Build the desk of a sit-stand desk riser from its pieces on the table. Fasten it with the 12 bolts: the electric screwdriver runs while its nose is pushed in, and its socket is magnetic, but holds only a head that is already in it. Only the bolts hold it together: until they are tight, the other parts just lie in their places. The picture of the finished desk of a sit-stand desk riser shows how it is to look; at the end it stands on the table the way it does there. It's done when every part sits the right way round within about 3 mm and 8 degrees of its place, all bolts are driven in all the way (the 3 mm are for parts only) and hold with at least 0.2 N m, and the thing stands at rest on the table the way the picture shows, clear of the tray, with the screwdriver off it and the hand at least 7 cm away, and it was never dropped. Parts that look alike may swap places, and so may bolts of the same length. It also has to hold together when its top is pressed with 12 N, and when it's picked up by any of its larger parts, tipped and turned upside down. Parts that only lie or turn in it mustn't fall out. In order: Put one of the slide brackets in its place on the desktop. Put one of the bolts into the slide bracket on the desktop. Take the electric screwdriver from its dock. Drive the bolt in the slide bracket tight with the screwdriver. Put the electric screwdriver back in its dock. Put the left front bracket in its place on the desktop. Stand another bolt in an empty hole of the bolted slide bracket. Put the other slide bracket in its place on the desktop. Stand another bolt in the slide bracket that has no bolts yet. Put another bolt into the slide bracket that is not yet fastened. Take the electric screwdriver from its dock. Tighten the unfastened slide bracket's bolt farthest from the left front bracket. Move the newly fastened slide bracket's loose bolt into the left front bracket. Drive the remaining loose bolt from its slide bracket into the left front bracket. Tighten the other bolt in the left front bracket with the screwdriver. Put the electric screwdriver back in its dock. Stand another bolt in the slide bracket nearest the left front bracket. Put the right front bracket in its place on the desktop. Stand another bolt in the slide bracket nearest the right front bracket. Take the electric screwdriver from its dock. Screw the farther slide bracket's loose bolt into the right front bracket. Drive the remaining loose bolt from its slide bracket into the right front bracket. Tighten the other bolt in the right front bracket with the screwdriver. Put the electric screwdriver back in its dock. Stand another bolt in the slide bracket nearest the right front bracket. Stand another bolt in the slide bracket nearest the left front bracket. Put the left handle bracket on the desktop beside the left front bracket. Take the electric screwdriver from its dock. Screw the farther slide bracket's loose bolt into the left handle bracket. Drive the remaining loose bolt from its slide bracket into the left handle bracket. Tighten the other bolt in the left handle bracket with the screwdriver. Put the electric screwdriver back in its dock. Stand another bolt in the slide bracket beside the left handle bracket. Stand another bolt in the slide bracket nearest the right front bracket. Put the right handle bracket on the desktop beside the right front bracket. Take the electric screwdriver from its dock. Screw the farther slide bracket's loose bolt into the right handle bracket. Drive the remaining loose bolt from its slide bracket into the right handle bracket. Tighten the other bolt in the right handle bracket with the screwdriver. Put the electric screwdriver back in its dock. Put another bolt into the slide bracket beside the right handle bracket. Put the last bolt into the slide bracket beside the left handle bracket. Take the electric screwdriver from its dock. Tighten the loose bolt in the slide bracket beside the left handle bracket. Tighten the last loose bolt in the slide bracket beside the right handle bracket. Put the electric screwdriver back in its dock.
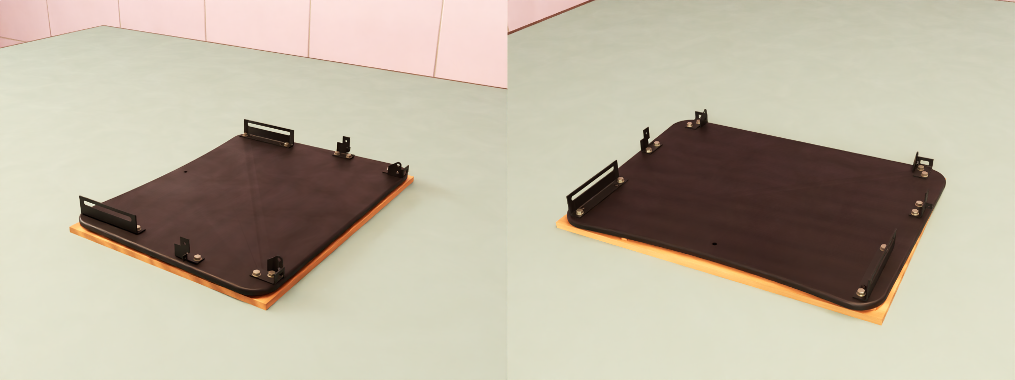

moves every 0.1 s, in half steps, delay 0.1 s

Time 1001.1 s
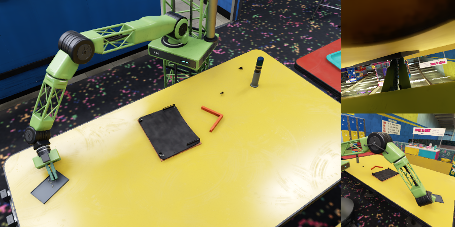C548 R358803417543545422588501548005e386695528

R501446502
R500442500
R500446500
R500460500
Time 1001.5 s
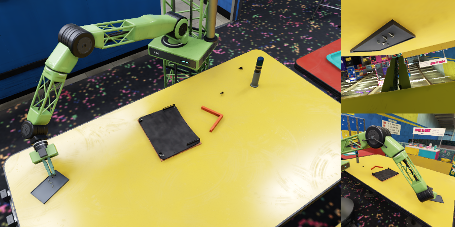C548 R358792417543546422588501548005e388686530

R499474498
R499488498
hold
hold
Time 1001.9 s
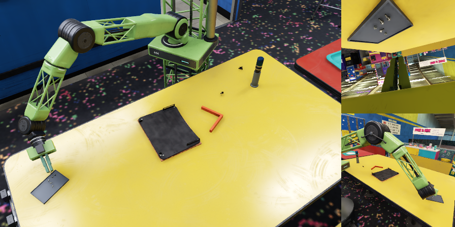C548 R358786417543546422587501548005e389682531

hold
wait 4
B497502500
B488507500
B476513501
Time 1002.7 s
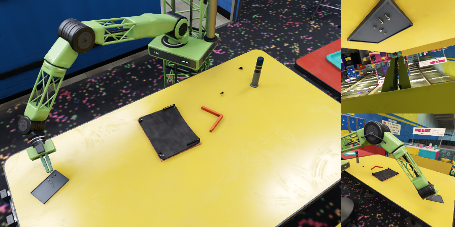C548 R358786417543546422587501548005e389682532

R503498501500502500500 B464519502
B456525502
B450529502
B446529502
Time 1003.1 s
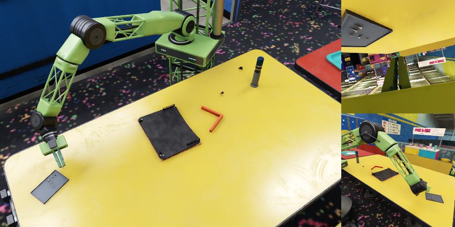C548 R373786425543546422588500548005e404682539

B446529502
B449529502
B455526502
B463521501
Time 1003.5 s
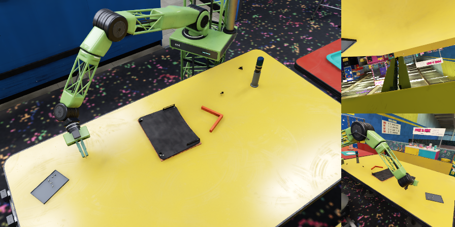C548 R397786438543546422587500549005e427682553

B473515501
B484509501
hold
hold
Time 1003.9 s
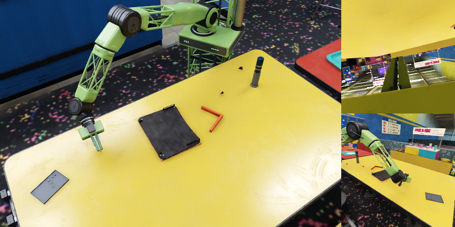C548 R410786445543546422587501549005e440682560

hold
hold
hold
hold
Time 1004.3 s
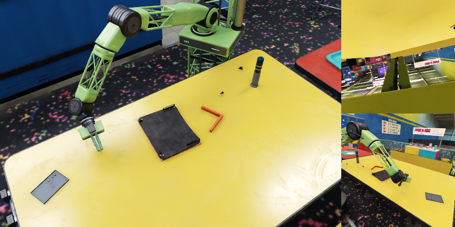C548 R410786445543546422587500549005e440682560

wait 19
R504498505503500501500
R513496514509500500500
R526492525517498499500
R537492540526498499500
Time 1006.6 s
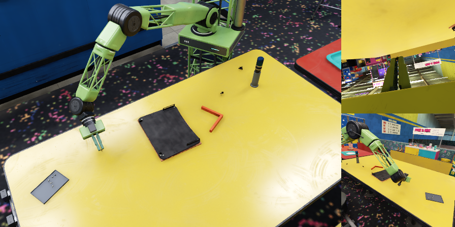C548 R412786447543548424587499549005e441680560

R547492551531498501500
R552490557535496503500
R553494559537498504500
R554496561538498506500
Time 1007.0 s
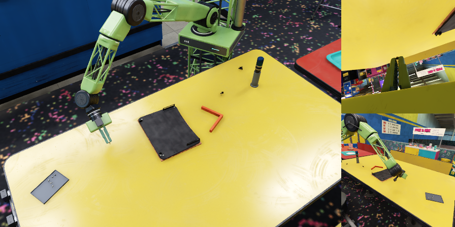C548 R421784456544562436586489549005e447667563

R554498563539498508500
R555498564538500511500
R559498567536500511500
R562498570536500514500
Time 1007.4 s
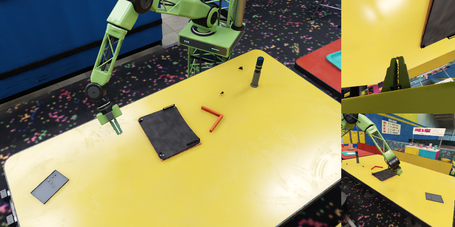C548 R433783470541580455587480545005e457653564

R560502571535500517500
R563506572535500519500
R562510574534498519500
R563512576530498521500
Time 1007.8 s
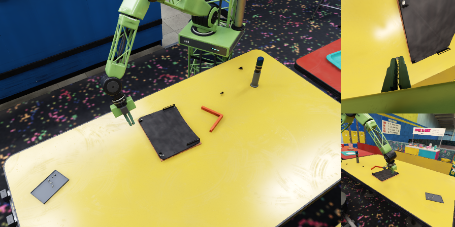C548 R446784485531592477590480539005e469641565

R563514576526498523500
R564516574525496524500
R563518572524494522500
R562518570521494521500
